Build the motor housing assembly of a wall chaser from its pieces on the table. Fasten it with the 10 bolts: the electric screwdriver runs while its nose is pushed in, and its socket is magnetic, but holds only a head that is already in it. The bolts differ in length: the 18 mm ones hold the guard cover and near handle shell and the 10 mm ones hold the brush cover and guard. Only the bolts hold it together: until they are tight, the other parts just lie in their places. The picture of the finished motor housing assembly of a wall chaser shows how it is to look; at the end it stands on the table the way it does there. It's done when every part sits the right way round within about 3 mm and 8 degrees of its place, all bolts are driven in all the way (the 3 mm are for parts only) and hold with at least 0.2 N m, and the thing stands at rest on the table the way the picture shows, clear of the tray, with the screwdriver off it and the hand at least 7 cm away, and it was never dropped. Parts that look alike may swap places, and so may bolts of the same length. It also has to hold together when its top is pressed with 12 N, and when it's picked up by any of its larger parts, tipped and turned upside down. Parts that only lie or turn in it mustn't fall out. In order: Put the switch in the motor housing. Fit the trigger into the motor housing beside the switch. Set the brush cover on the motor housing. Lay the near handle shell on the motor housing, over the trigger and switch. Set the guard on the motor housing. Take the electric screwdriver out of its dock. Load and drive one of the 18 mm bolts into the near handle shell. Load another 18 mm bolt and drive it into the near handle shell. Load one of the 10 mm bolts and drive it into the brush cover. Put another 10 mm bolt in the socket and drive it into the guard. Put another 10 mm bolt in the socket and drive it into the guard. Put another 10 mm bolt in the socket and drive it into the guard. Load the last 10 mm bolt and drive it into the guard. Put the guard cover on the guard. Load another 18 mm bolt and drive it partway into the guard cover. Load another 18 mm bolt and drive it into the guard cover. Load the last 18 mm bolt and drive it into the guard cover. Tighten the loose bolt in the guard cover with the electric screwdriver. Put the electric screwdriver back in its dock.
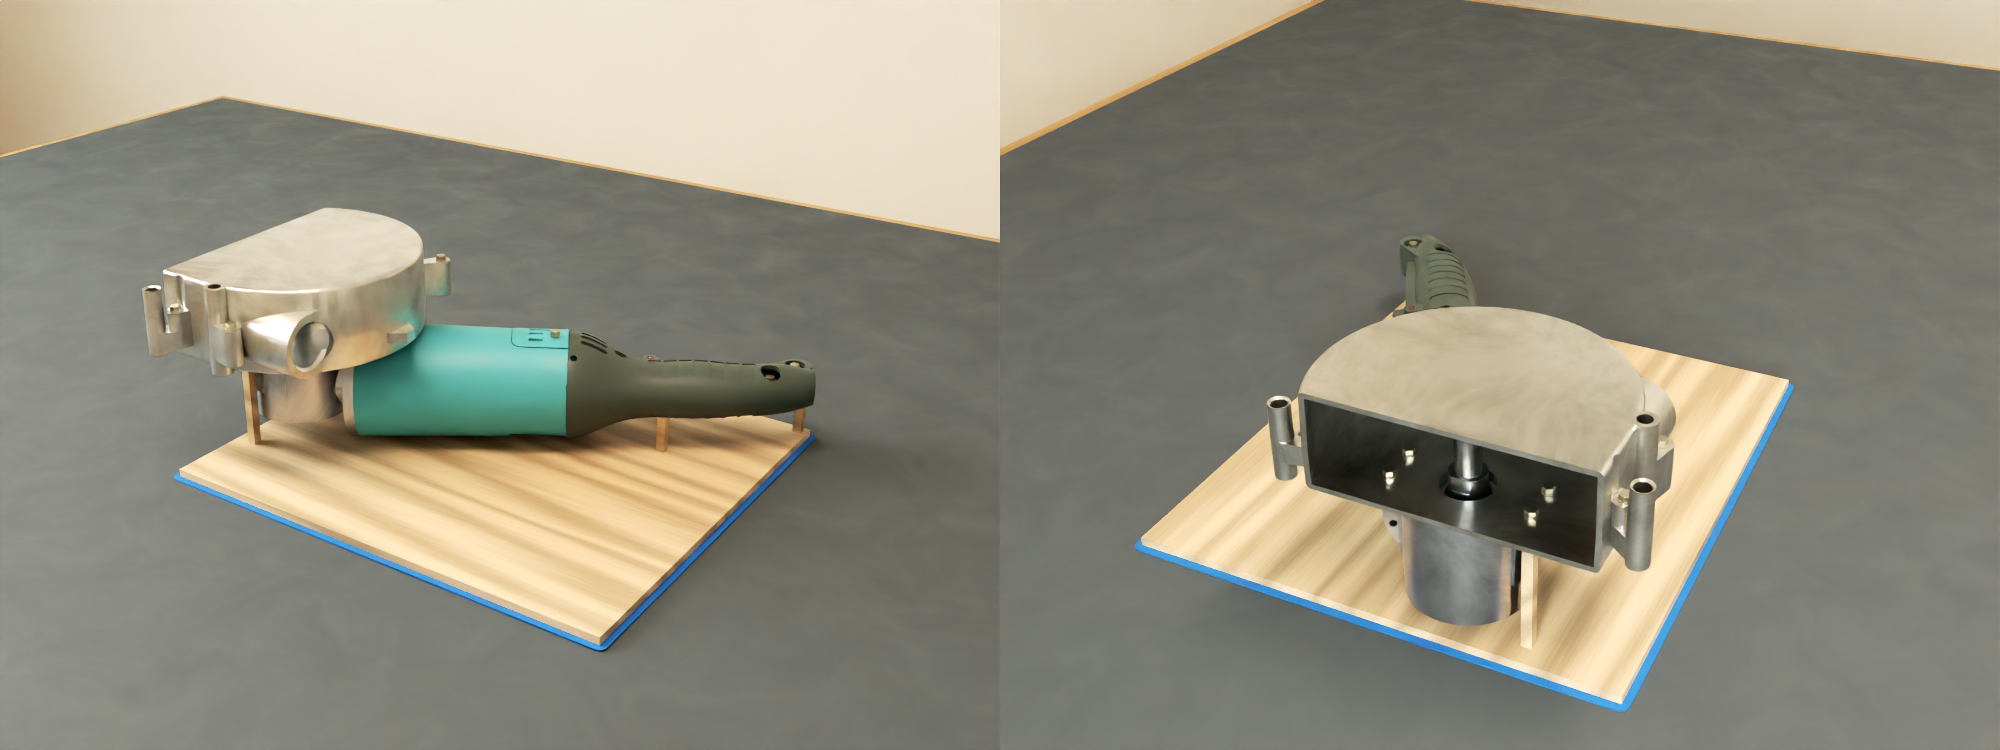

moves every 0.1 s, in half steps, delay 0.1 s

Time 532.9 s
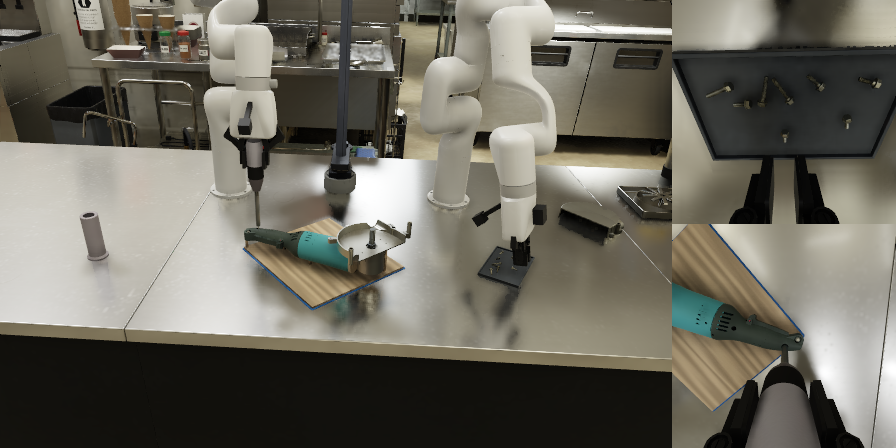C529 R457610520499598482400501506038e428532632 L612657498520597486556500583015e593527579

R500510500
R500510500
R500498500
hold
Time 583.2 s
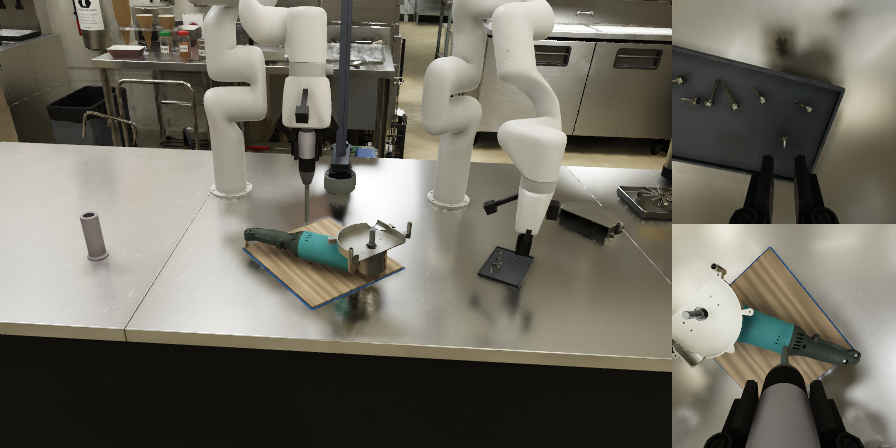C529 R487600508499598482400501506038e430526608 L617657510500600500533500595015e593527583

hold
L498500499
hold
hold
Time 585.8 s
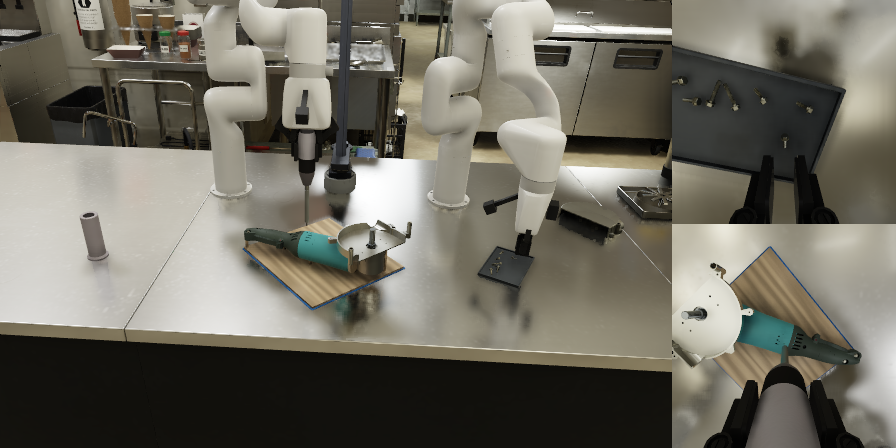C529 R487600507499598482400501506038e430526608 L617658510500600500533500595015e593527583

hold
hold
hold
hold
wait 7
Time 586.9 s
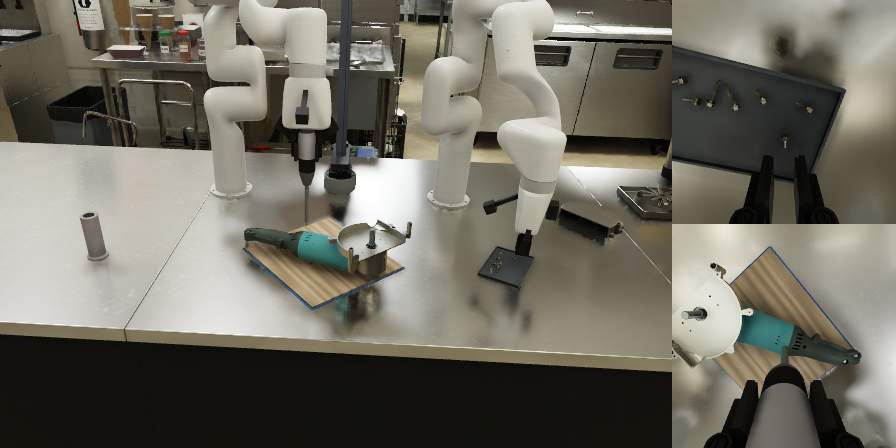C529 R487600507499598482400501506038e430526608 L617658510500600500533500595015e593527583

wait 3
R500498500
R501500498
R501502498
R501504498
R500506500
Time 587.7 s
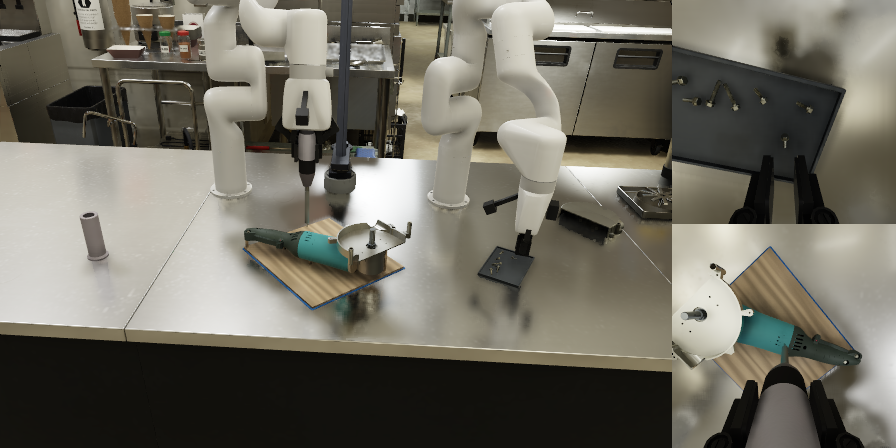C529 R487600507500598481400501506038e430526608 L617658510500600500533500595015e593527583

R500508500
R500508500
R500508500
R500508500
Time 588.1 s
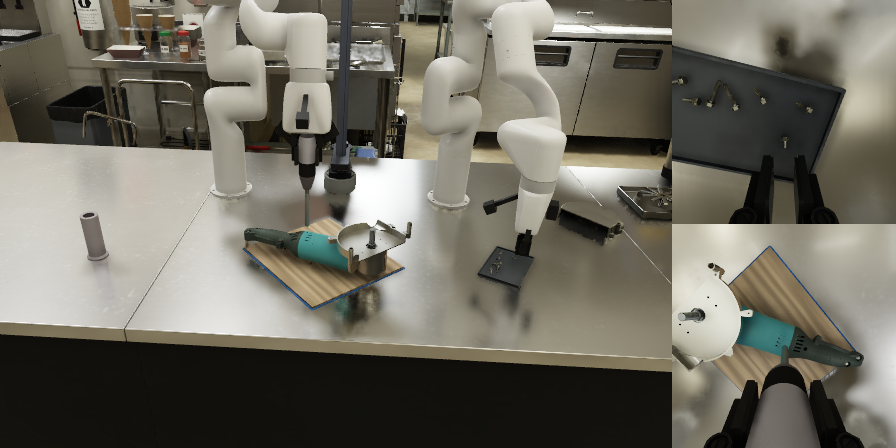C529 R487603507499598482400501506038e430526607 L617658510500600500533500595015e593527583

R503504499
R502504501
R500504500
R499504502
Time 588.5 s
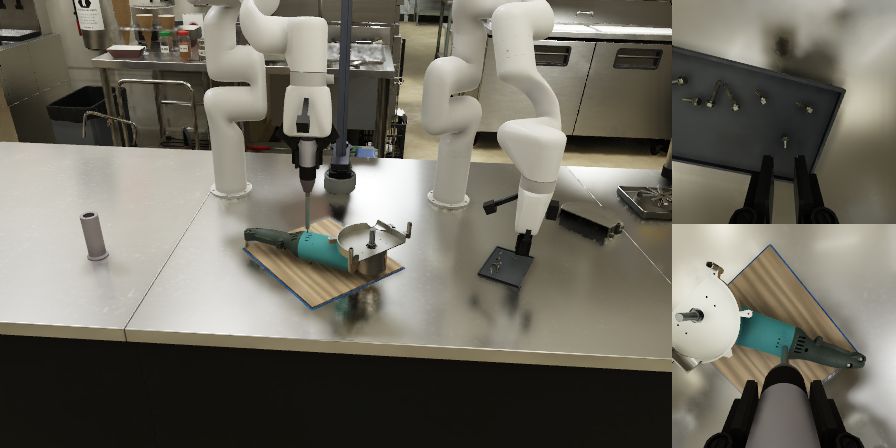C529 R487604507499598482400501506038e430526607 L617658510500600500533500595015e593527583

R500504500
R500506500
R500506500
R500506500
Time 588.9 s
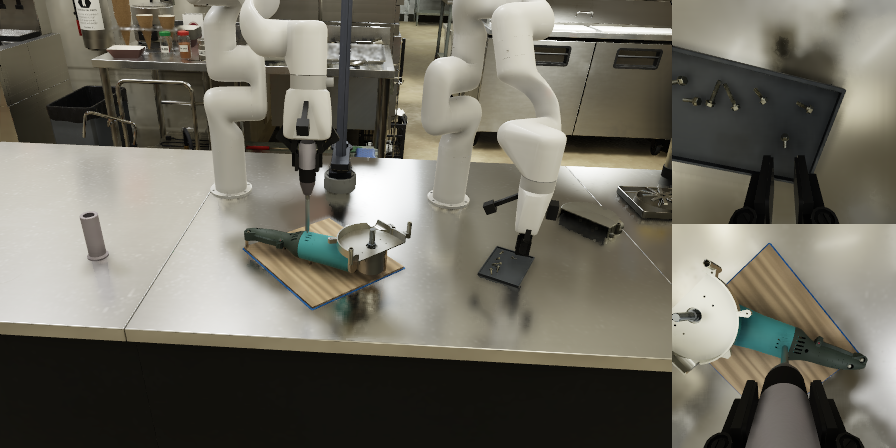C529 R487605507499598482400500506038e430526606 L617658510500600500533500595015e593527583

R500498500
hold
hold
hold
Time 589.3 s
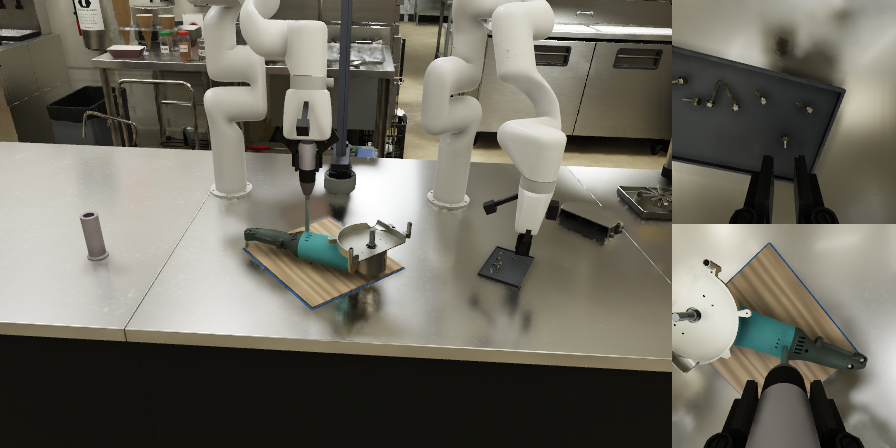C529 R487606507499598482400501506038e430526606 L617658510500600500533500595015e593527583

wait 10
R500500500
R500504500
R500506500
R499510502
hold
R499510502
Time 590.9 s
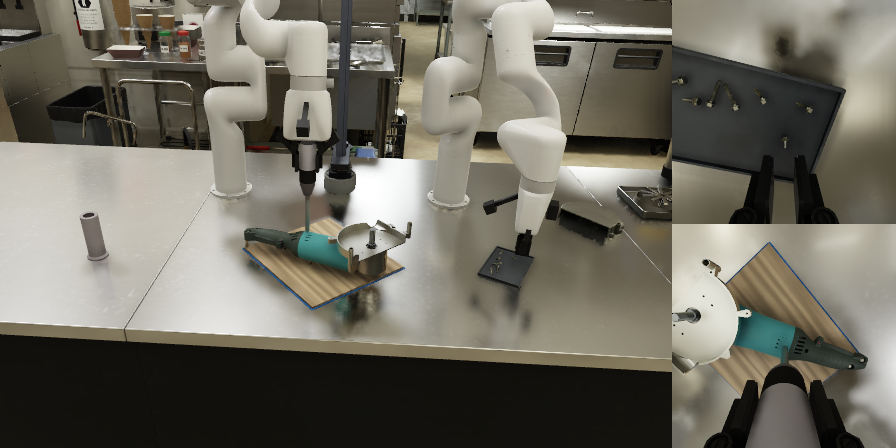C529 R487606507499598482400501506038e430526606 L617658510500600500533500595015e593527583

R497510501
R497512501
hold
hold
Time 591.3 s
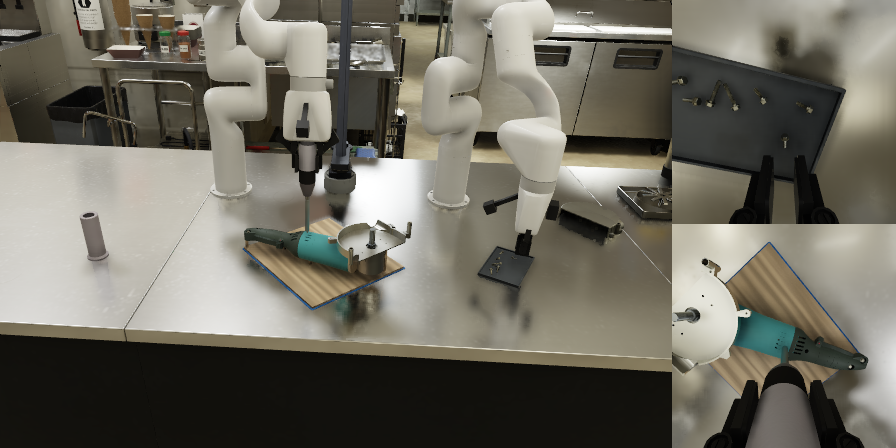C529 R487606507500598482400501506038e430526606 L617658510500600500533500595015e593527583

R499512502
hold
hold
hold
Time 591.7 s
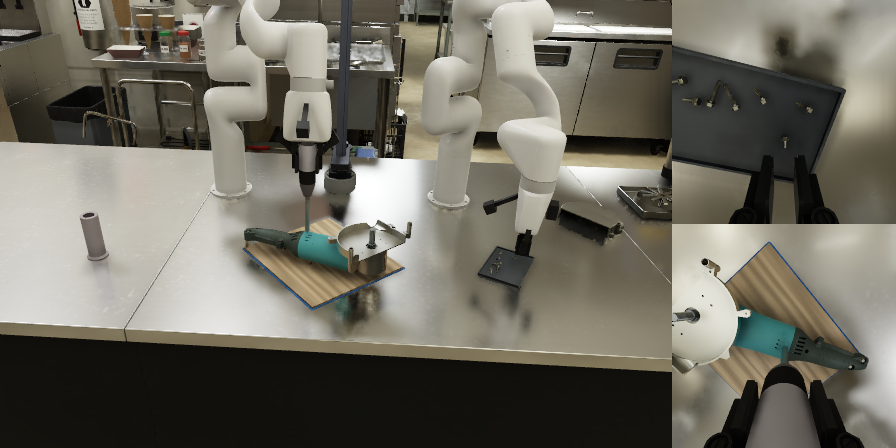C529 R487606507499598482400500506038e430526606 L617658510500600500533500595015e593527583

R496512503
hold
hold
R499512502
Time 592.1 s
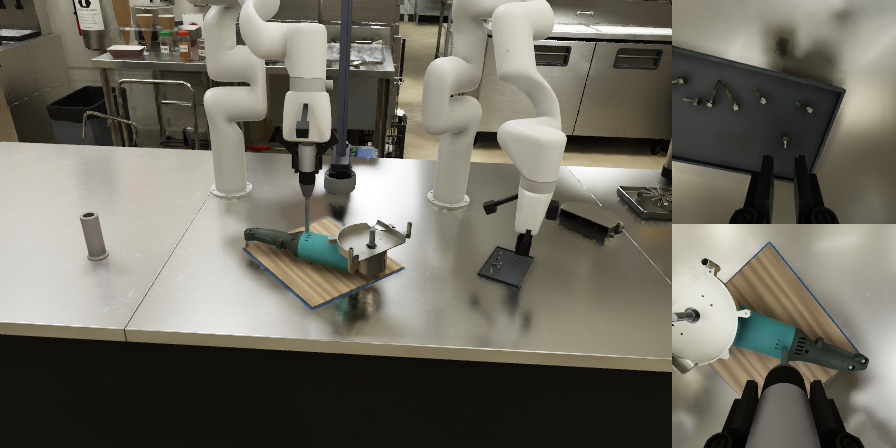C529 R487607507500598481400501506038e430526607 L617658510500600500533500595015e593527583

hold
hold
hold
R497512501
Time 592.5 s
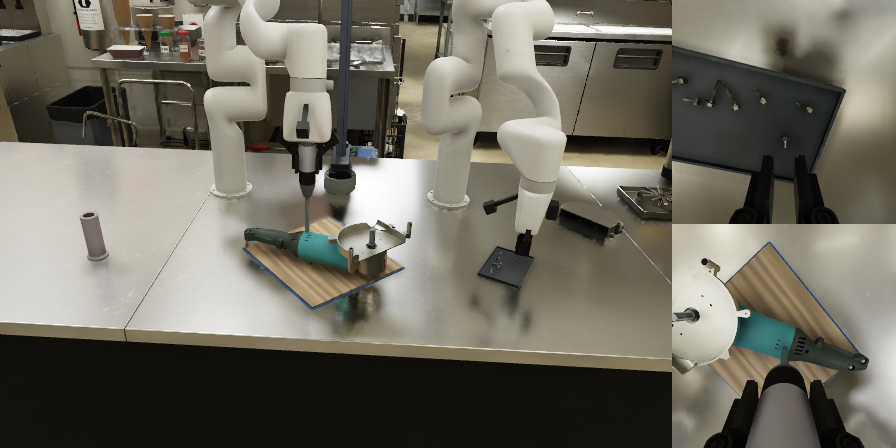C529 R487607507499598481400501506038e430526606 L617658510500600500533500595015e593527583

hold
hold
R499512502
hold
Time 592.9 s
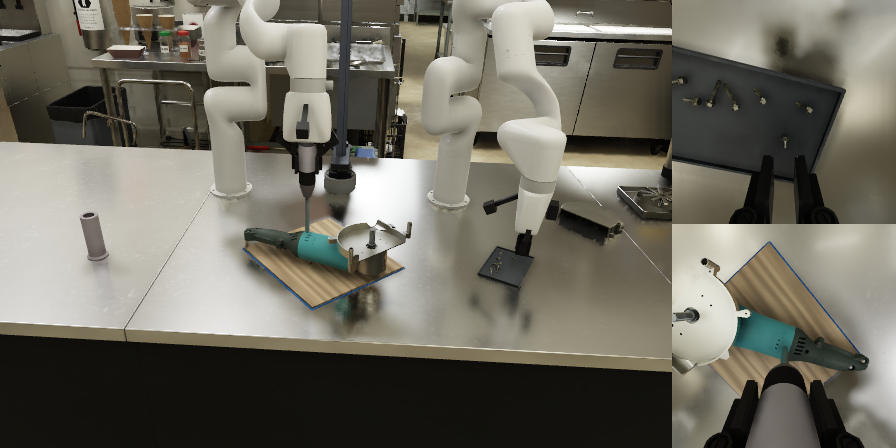C529 R487607507500598482400501506038e430526606 L617658510500600500533500595015e593527583

hold
R496512503
hold
hold
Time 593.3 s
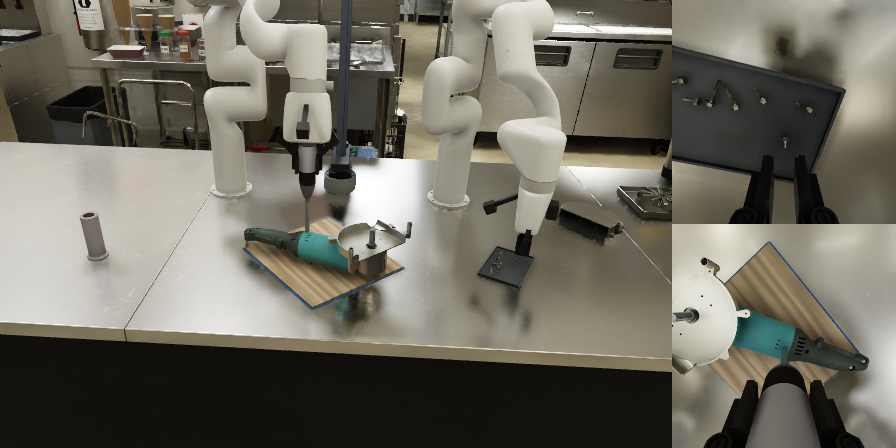C529 R487607507500598481400501506038e430526606 L617658510500600500533500595015e593527583

R499512502
R499514502
hold
hold
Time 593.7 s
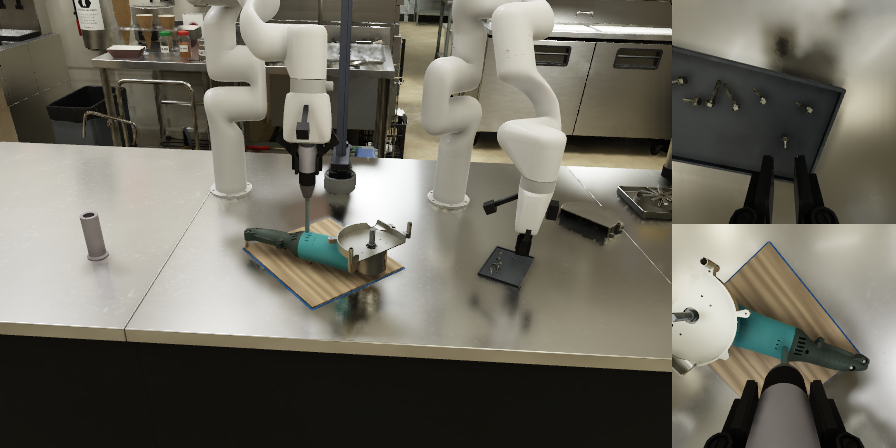C529 R487607507499598481400501506038e430526606 L617658510500600500533500595015e593527583

hold
hold
hold
hold
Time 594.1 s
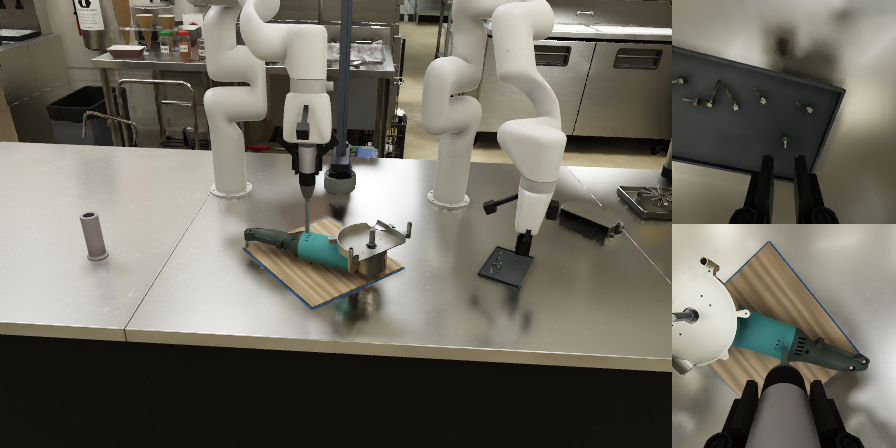C529 R487607507499598481400501506038e430526606 L617658510500600500533500595015e593527583

hold
R497514501
hold
hold
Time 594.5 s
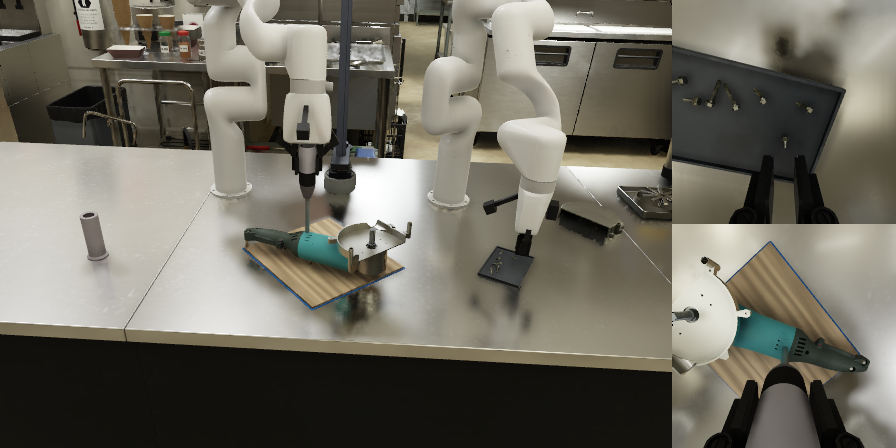C529 R487608507500598482400501506038e430526606 L617658510500600500533500595015e593527583

hold
hold
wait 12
R498512504
R498510504
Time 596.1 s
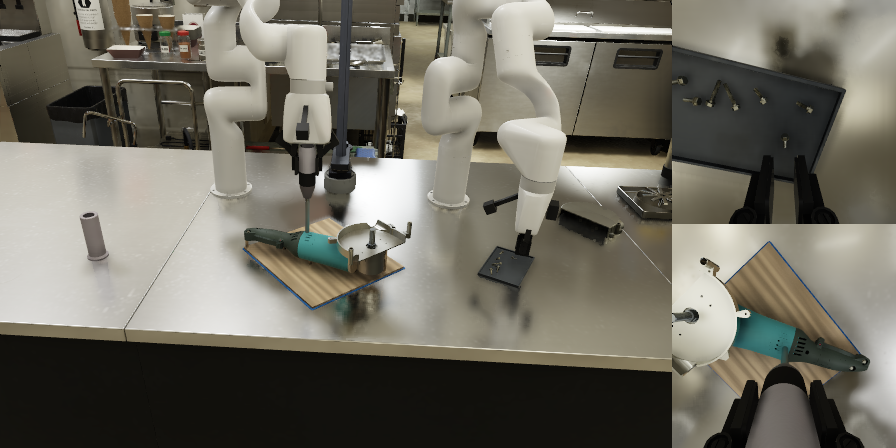C529 R487608507500598482400501506038e430526606 L617658510500600500533500595015e593527583

R499508502
R499504502
R499500502
R499494502
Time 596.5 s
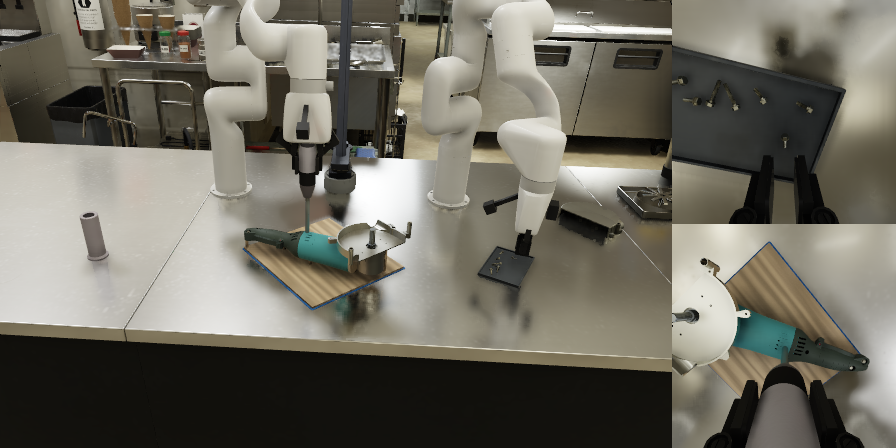C529 R487607507500598481400501506038e430526606 L617658510500600500533500595015e593527583

R499488502
R499480502
R499470502
R500468500
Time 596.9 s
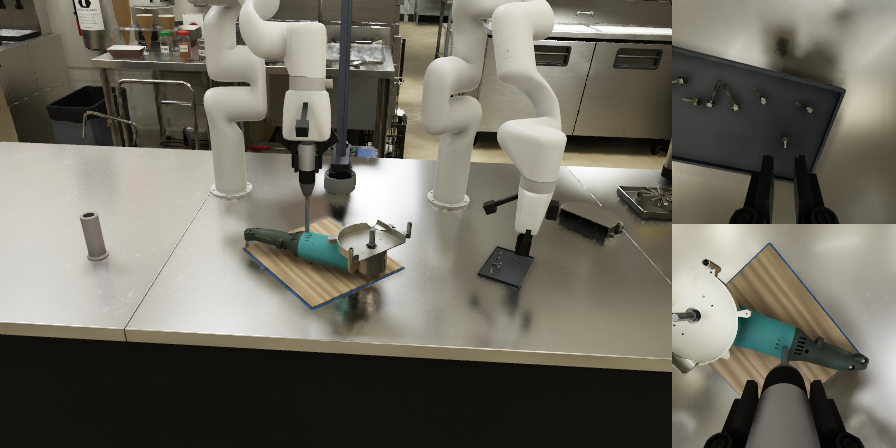C529 R487604507500598481400501506038e430526607 L617658510500600500533500595015e593527583

R500476500
R501482498
R500488500
hold
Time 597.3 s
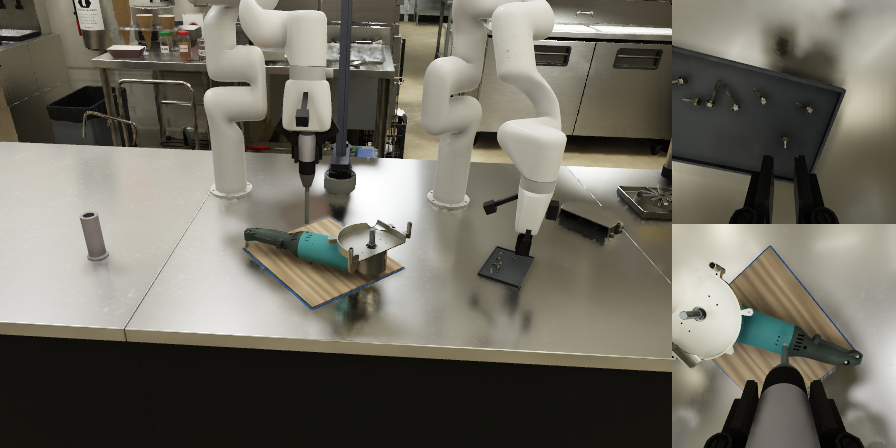C529 R487600507500598482400501506038e430526608 L617658510500600500533500595015e593527583

R500496500
hold
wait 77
L500502500500500500496
L500504500
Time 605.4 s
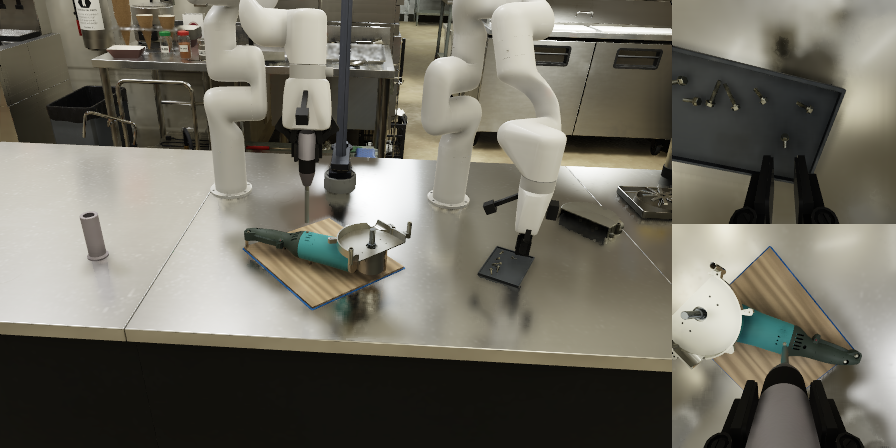C529 R487600507499598482400501506038e430526608 L617658510500600500533500595015e593527583

L500508500
L500508500
L499510502
L499510502
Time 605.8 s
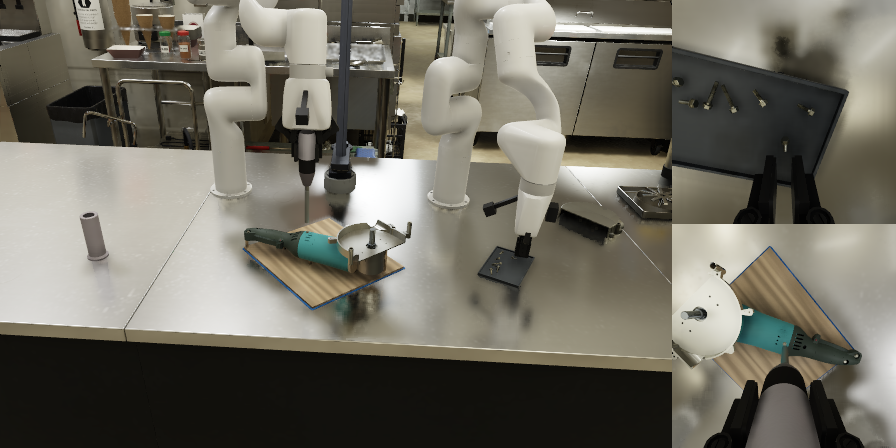C529 R487600507499598482400501506038e430526608 L617659510500600500533500595011e593527581

L501512503
L503510499
L500510500
L500508500
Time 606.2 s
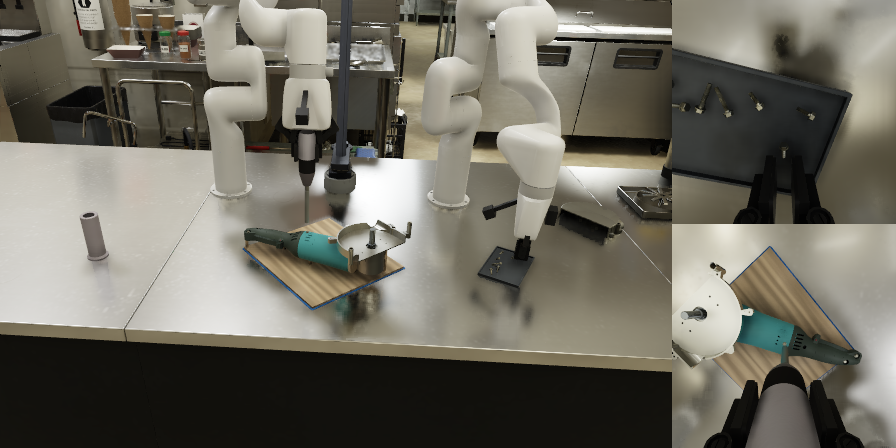C529 R487600507499598482400501506038e430526608 L617662510500600500533500595011e595527579

L500506500
L500506500
L500506500
L500504500
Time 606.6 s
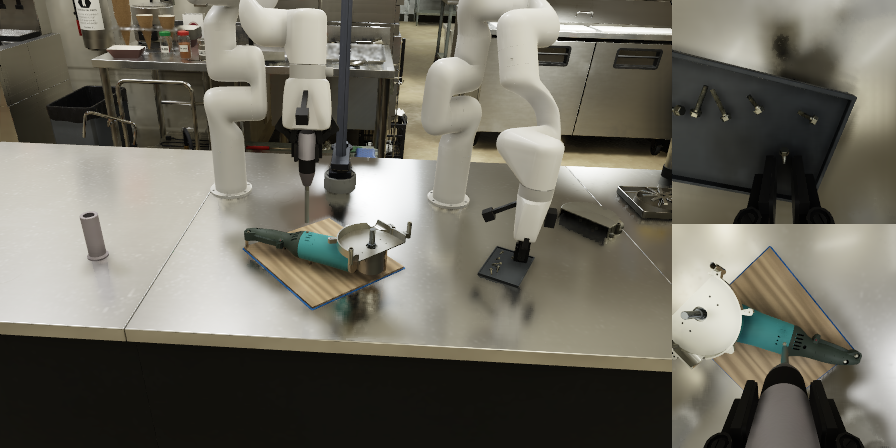C529 R487600507499598482400501506038e430526608 L617663510500600500533500595011e595528578

L500504500
L500504500
L500500500
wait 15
L500502500
L500502500500500500495
L500502500500500500494
L500502500500500500494
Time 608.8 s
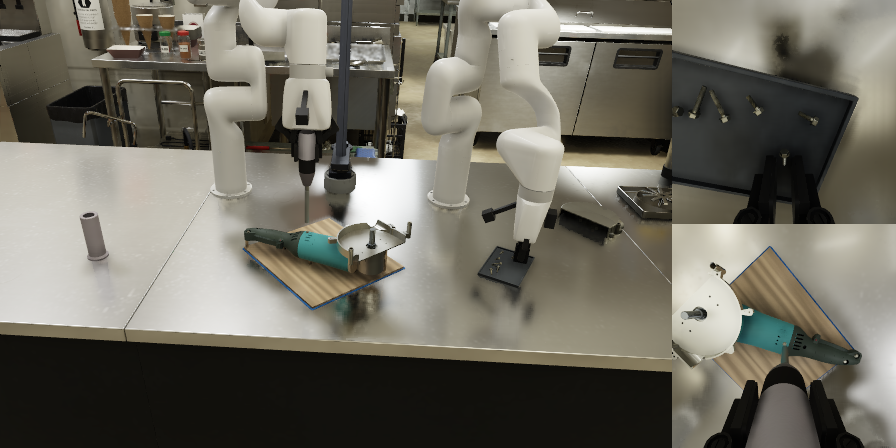C529 R487600507499598482400501506038e430526608 L617663510500600500533500595011e596528578

hold
L500502500500500500494
hold
hold
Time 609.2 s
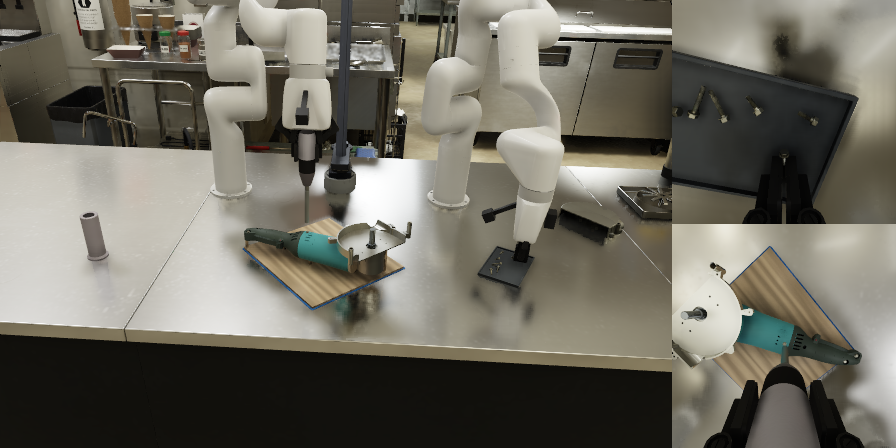C529 R487600507499598482400501506038e430526608 L617663510500600500533500595002e596528578

hold
hold
hold
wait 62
R502498501 L500500500
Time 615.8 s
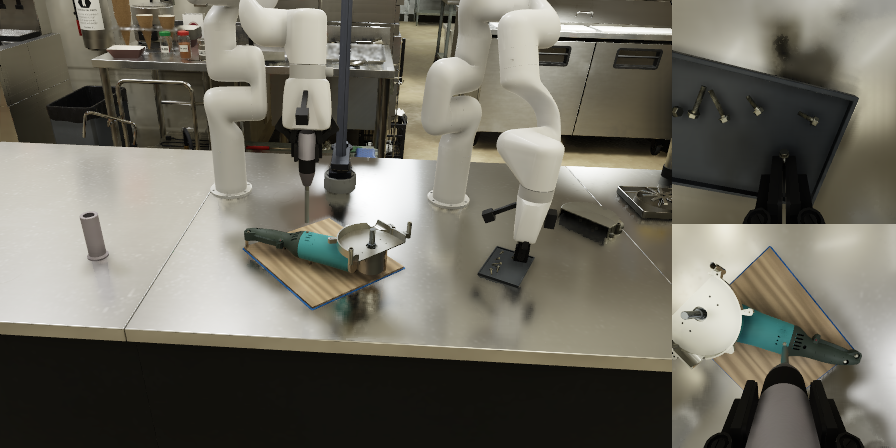C529 R487600507499598482400501506038e430526608 L617663510500600500533500595002e596528578

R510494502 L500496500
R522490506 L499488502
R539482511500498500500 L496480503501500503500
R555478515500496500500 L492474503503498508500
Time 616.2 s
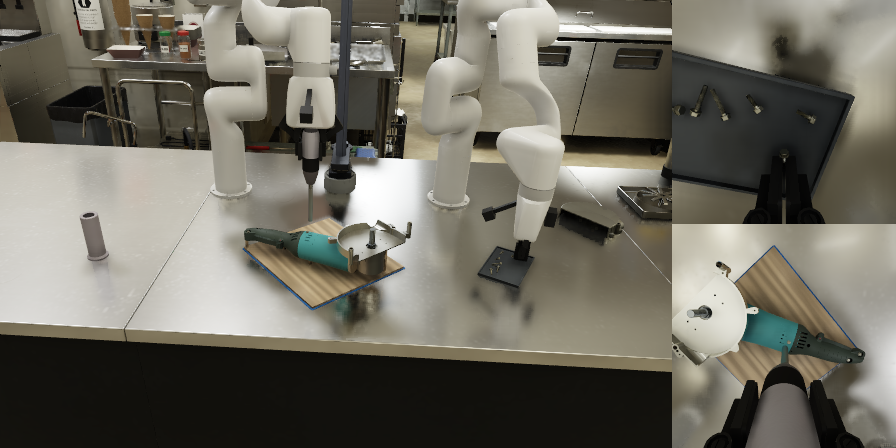C529 R491598509500598482400501506038e430526607 L617661511499600500532500595002e594527580

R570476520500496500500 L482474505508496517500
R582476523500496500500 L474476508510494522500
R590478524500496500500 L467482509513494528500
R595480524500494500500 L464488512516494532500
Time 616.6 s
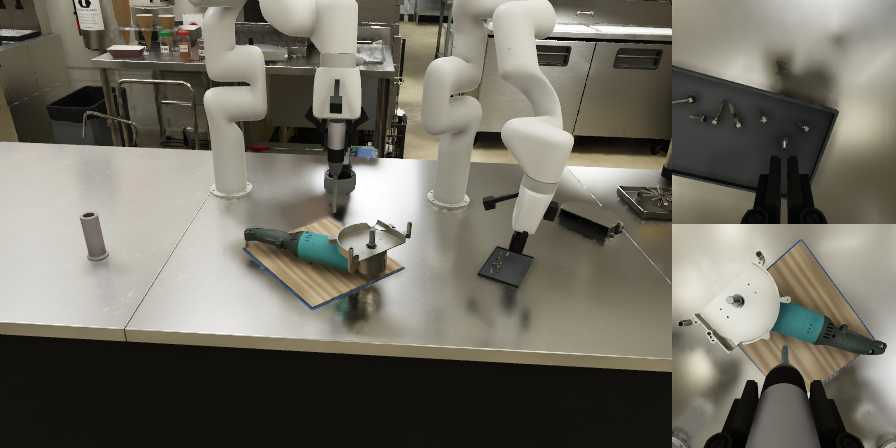C529 R508594513500598482400501503038e433526600 L612656512485599506529498596004e593527582

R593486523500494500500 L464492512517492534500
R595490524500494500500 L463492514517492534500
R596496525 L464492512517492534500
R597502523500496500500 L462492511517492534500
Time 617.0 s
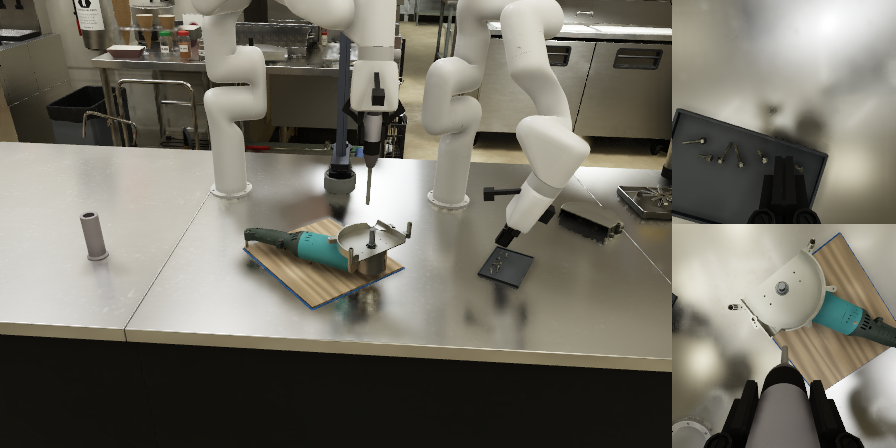C529 R528592518500598482400500499038e438529588 L604654515462591516525494597000e596528578

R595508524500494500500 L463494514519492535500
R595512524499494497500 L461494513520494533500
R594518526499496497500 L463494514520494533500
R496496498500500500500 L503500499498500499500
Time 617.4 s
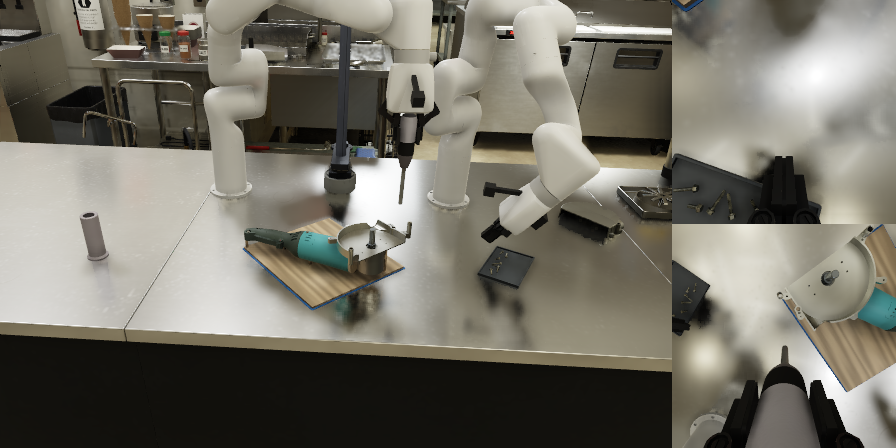C529 R548595523502598482400501496038e448535577 L596653517441577525523486596000e602530572

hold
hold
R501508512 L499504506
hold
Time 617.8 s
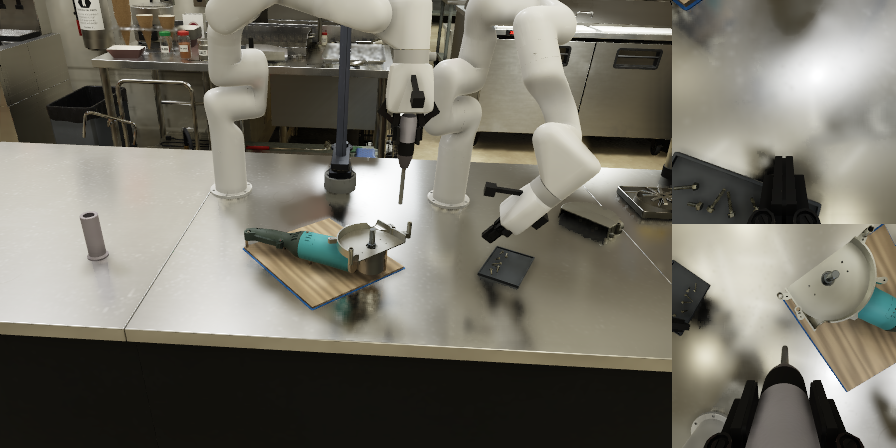C529 R543595522501598482400500496038e445533579 L598653517446581522523489597000e600529574

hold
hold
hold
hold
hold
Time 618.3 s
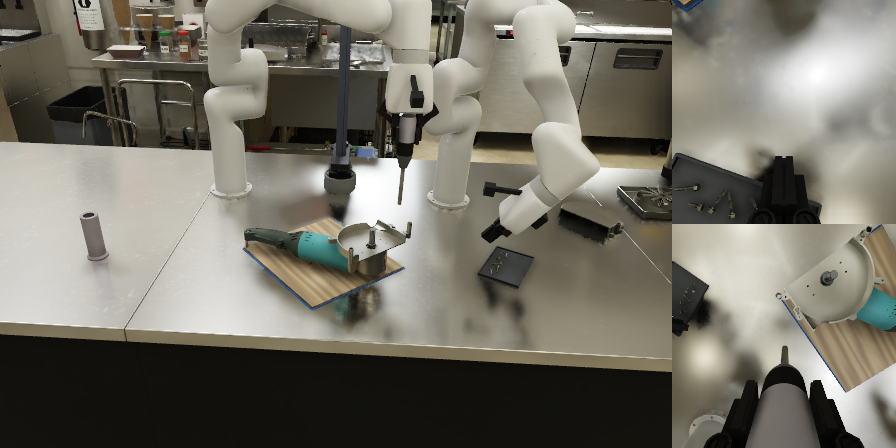C529 R542594521501598482400500496038e445533579 L598653517446581522523489597000e600529574

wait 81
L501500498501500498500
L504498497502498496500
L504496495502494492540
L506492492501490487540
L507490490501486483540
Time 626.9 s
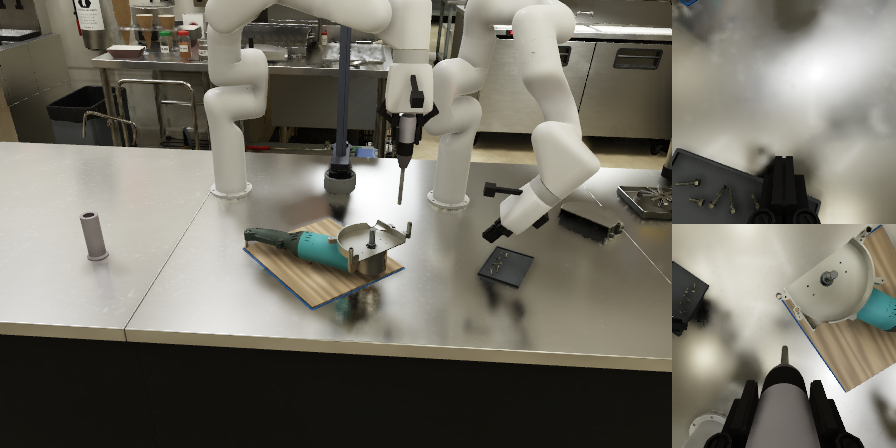C529 R542594521501598482400500496038e445533579 L599653516449583521519487597000e599529575

L512486488502482477540
L514486484502478472540
L515484483501476474538
L515484483501476474500
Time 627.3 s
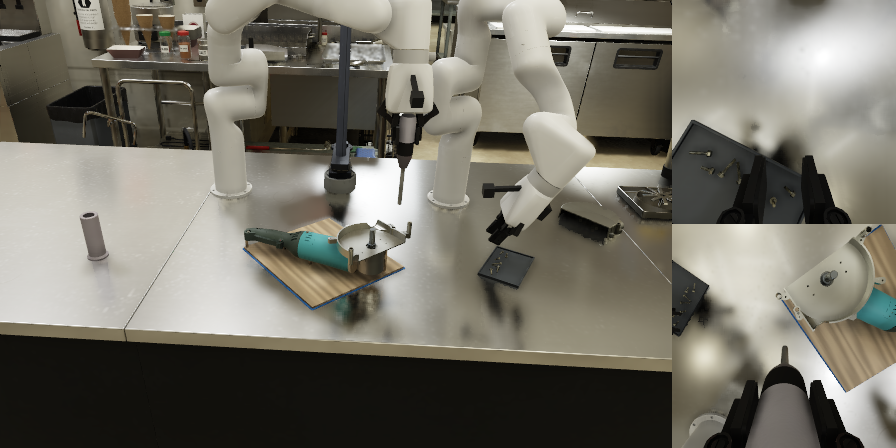C529 R542594521501598482400500496038e445533579 L601650513460590516503484599035e594527581

L515484483499476473500
L515484483497476472500
L517484483497476472500
L515484483497476474500
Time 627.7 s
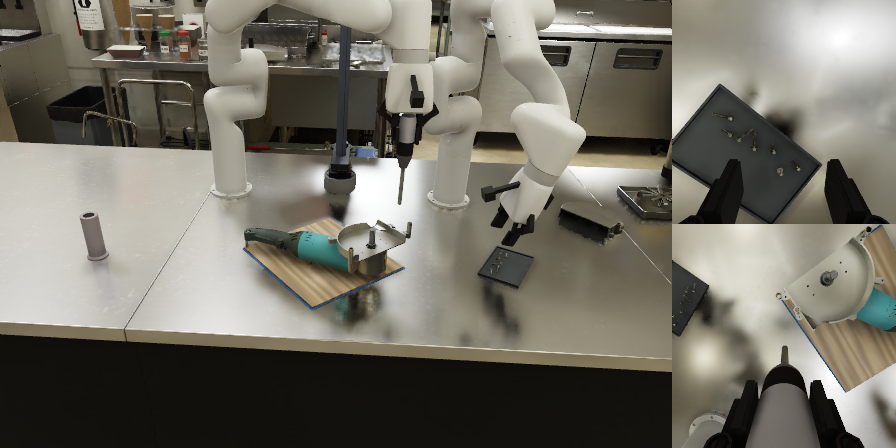C529 R542594521501598482400500496038e445533579 L605647510476597510482486597060e590526586

L513484482496474476500
L517482483494474475500
L515484487495478478500
L511488490495482482500
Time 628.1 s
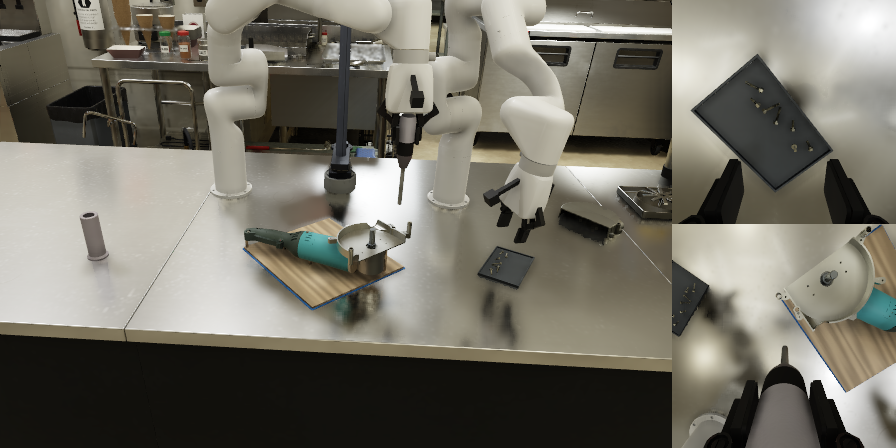C529 R542594521501598482400500496038e445533579 L608643506492600504463494593060e587526590

L509492491495486487500
L505494494497492492500
hold
hold
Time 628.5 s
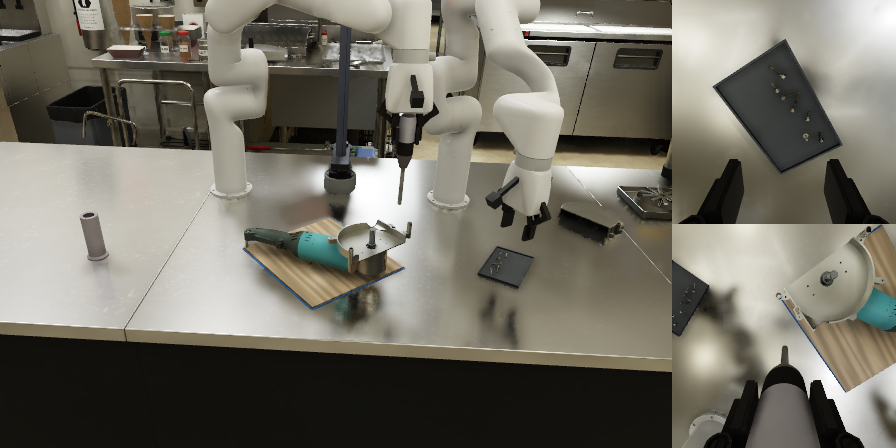C529 R542594521501598482400500496038e445533579 L609642505500600501455499589060e586526592

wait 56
L500500500500498500500
L500500500500494500500
L499502502501486498460
L499502502499478497460
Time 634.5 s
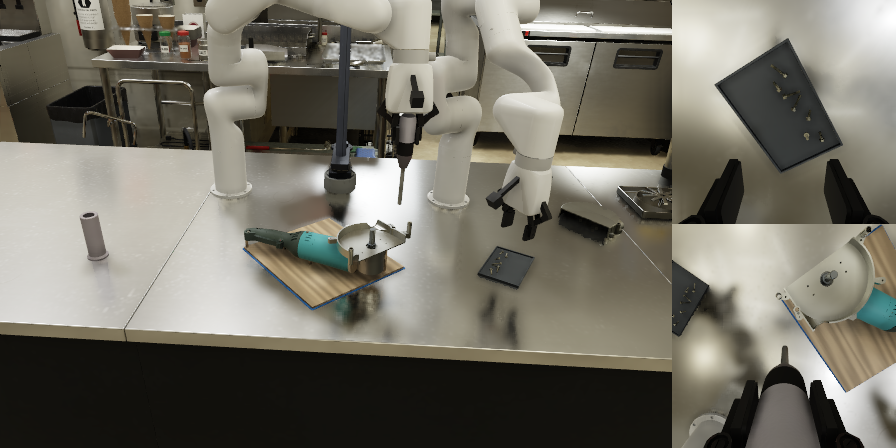C529 R542594521501598482400500496038e445533579 L609641505500600501452499588060e586526592

L498504504499472497460
L499502502502466496461
L498504504502464496500
L499504502500462496500
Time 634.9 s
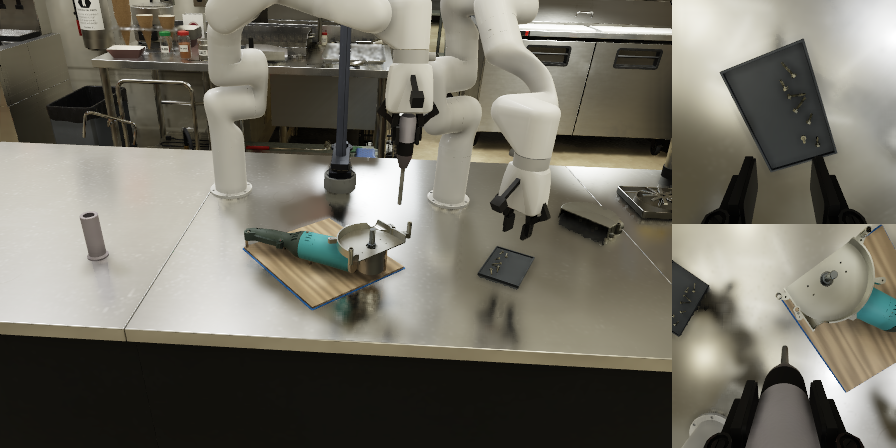C529 R542594521501598482400500496038e445533579 L609642505502600502434500575031e586526592

L498504504500462496500
L496504503500462496500
L498504504500464496500
L498502504500464496500
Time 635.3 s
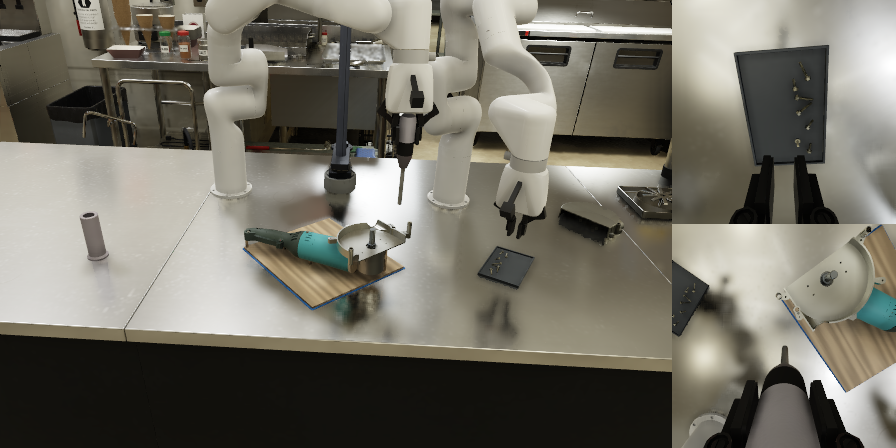C529 R542594521501598482400500496038e445533579 L608643506505600502416503555015e585526591

L498502504499462497500
L498502504497462496500
L499504502498462495500
L497502501498462495500
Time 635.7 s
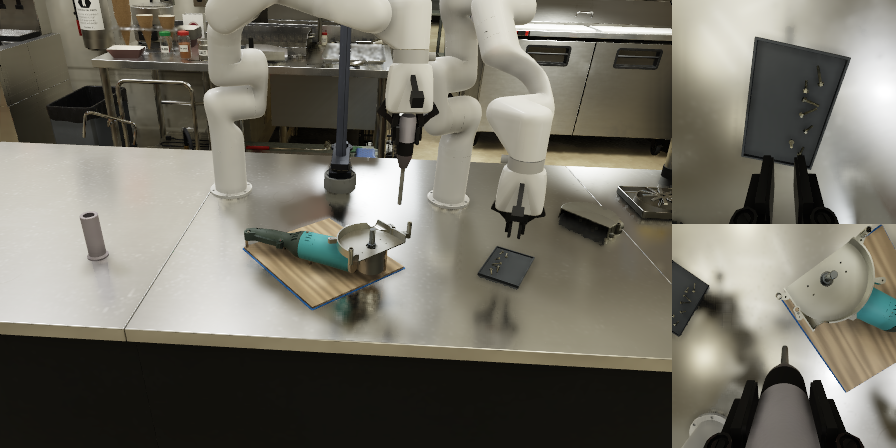C529 R542594521501598482400500496038e445533579 L608644506507600503405506530015e584526591

L499502502498464495500
L498502504498462495500
L498504504497464496500
L496504503497464496500
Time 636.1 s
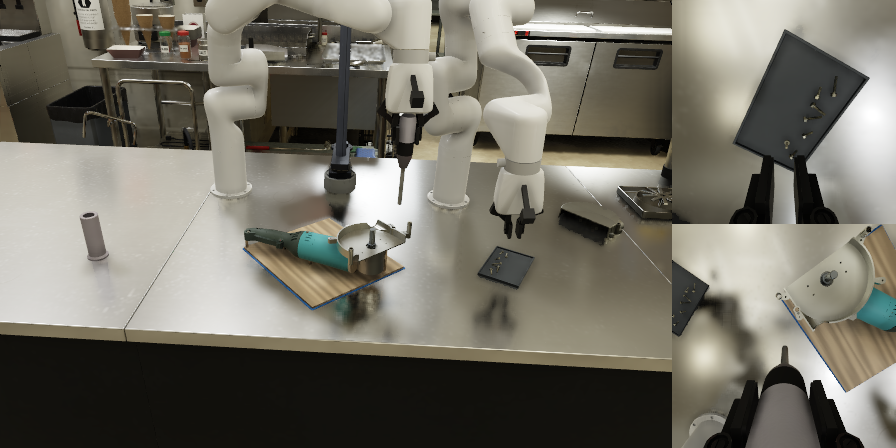C529 R542594521501598482400500496038e445533579 L608644507510599504400510502015e584526591

L496504503498462495500
L496502503498462495500
L499502502495462496500
L499502502495462496500
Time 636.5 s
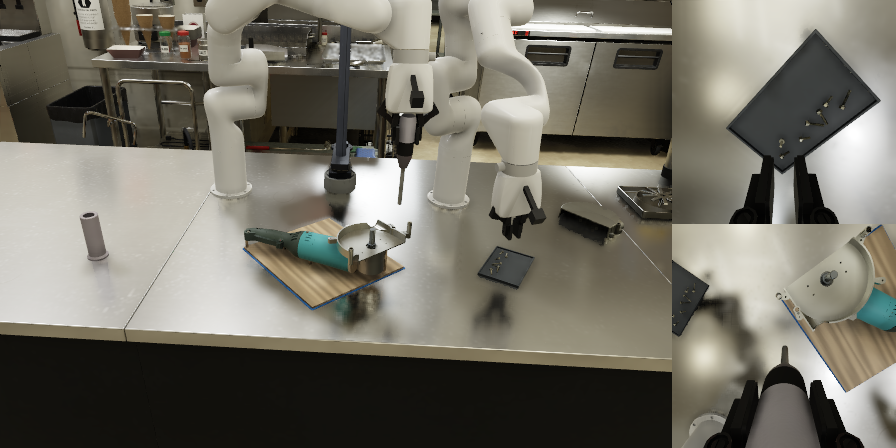C529 R542594521501598482400500496038e445533579 L607645507512599505404513475015e584526591

L498504504496464494500
L496504503496464494500
L498504504496464494500e490500498
L499504502495464496500
